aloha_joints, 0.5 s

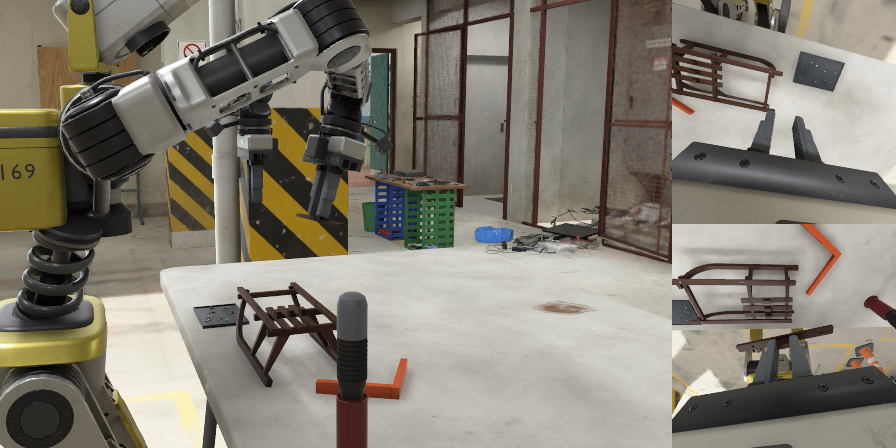R joints 117 7 -114 85 -46 85 51, 381 -3 278, -29 -7 -95, 25 -97 0, 17. L joints 83 68 -67 128 -82 105 -120, 331 261 272, 0 0 -100, 0 100 0, 26. Torso joints 420. Base. Camera 22 -1134 447, 32 93 -16, 95 -32 0
[1.451, 1.195, -1.171, 2.239, -1.423, 1.825, -2.091, 0.23, 2.047, 0.126, -1.984, 1.480, -0.807, 1.491, 0.890, 0.15, 0.420, 0.000, 0.000, 0.000]

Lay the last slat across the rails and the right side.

[1.450, 1.195, -1.171, 2.239, -1.423, 1.824, -2.092, 0.23, 1.845, 0.033, -2.102, 1.436, -0.902, 1.236, 1.074, 0.00, 0.420, 0.000, 0.000, 0.000]
